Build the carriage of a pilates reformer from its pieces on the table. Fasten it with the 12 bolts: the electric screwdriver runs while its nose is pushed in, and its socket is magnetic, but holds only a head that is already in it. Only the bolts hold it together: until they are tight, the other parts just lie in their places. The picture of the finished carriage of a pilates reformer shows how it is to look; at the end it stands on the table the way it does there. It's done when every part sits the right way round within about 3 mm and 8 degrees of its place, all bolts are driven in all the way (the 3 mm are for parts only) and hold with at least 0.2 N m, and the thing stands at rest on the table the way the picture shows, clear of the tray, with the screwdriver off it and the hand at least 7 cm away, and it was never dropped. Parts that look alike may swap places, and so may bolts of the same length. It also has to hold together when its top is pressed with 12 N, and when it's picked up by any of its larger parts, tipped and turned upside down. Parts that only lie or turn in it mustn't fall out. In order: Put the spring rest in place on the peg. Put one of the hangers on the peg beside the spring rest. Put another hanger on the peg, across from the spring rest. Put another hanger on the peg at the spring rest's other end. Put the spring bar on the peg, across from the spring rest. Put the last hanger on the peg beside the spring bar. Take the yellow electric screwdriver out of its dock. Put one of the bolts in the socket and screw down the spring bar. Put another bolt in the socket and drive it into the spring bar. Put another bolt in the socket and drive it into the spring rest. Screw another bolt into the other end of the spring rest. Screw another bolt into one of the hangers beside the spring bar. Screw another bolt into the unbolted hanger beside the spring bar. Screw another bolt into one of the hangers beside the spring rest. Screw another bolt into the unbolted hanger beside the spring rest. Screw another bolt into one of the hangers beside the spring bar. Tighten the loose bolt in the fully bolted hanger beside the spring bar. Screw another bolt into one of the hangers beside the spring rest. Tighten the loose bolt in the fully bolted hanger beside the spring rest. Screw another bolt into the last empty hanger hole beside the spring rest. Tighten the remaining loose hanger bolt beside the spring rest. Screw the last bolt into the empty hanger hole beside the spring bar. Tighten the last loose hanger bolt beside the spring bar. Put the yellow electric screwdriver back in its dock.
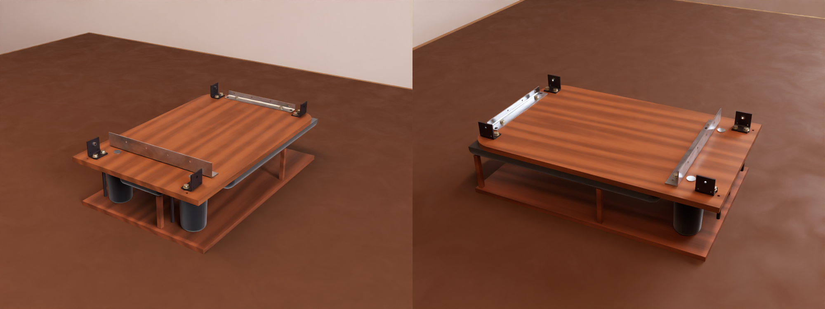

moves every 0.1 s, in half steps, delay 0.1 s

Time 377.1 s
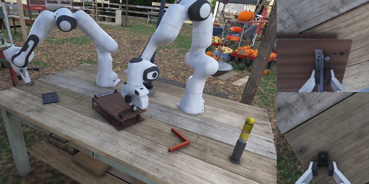C526 R302660590527594519555501417019e382538584 L503643489500600501565500424011e571507523

R540440473501514486500 L500466500500498500505
R562444453503518485500 L496462498502484506500
R580454443505518483500 L496466498506470508500
R588458437505516483500 L496466498508460509500
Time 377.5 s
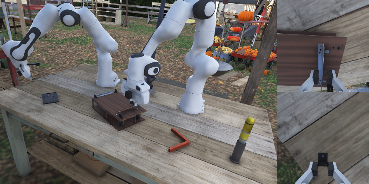C526 R312648583537592516546497411019e388530585 L503636489498600501571503429016e577504525

R591460437505516483500 L493464495509456511500
R592462436505516483500 L492466493510454510500
R595466433505516483500 L489468493512454508505
R595470433505514483500 L489468493515456509500
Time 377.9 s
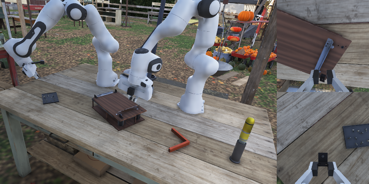C526 R331640570548587514534496406019e397522585 L501629488489599506589512456021e582502526

R595472433503512485500 L488468492515456509500
R594474435503512485500 L487468490515456509500
R592476436506514485500 L485468494516456507505
R593476437506514485500 L484470493518454506500
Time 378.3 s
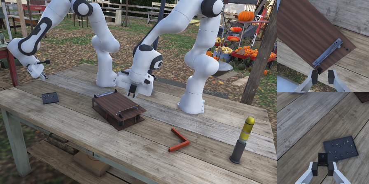C526 R351635557558581511525496403019e406516586 L499622487480597512597521490026e586501528

R595474436506512485500 L482470491518456506503
R593474437504512486500 L486472489519456505500
R596476438506512485500 L486470489519456505500
R593480437506512485500 L484470490522456505500
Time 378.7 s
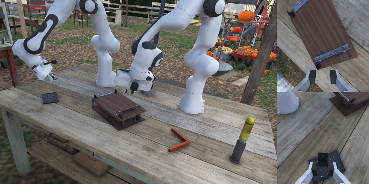C526 R371629544566575509515499401019e412512587 L495616485471594516593524526029e589501528

R592482436506510485500 L484470493524458504500
R593482437506510485500 L484472493524458504500
R593478437507512487500 L484472493524458504500
R593476437507512487500 L484476493525458503500
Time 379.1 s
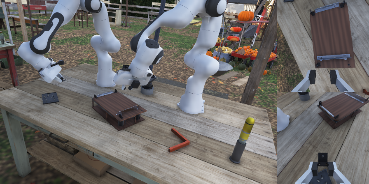C526 R390625530574567507507503400019e418510586 L492610483462590521579520558029e591500529

R595478439507510487500 L484476493528458503500
R595480439507510484500 L482478494530458502500
R596484438507510484500 L481480492531458500500
R595486439509510485500 L481484495531460500500
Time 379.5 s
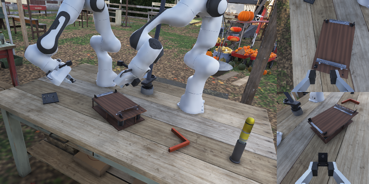C526 R410621518580559505500509400019e422509585 L488605482453585526556506583029e591500528

R596486438509508485500 L481484495531460500500
R596486438509510485500 L480488498533460499500
R597486439509510485500 L480494501534462498500
R596486440509510485500 L480502504533466499500
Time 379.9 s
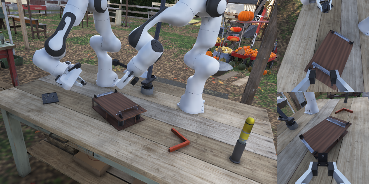C526 R431618505586550504495516401019e426510582 L484602481445578530528484595029e590501527

R597486442509510482500 L479510506528472500500
R597488442509510482500 L479520509516484500500
R595492446510508484500 L479522512
R592496454512508483500 L483520511
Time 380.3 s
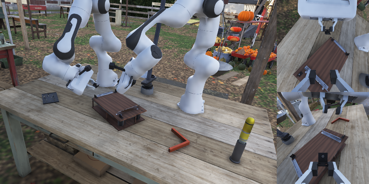C526 R451615493592540502491524403019e429512577 L479605482440573533512468594029e586502526

R583498466512508483500e520514474 L488516507
R566504480506506488500
R548508492502504493500
R523508500
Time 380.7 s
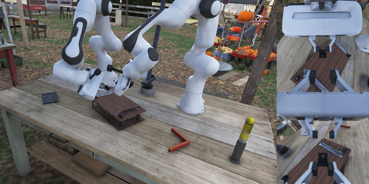C526 R467615487595531500490531406019e433514572 L477608484440573532512468594029e582503525

hold
hold
hold
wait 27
L497504503502500499500
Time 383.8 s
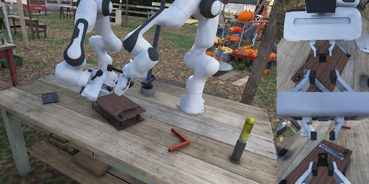C526 R469615487595530499489532406019e433515571 L477607484440573532512468594029e582503525

L492512506500500497500
L486518509
L483520511500502497500
L485518510
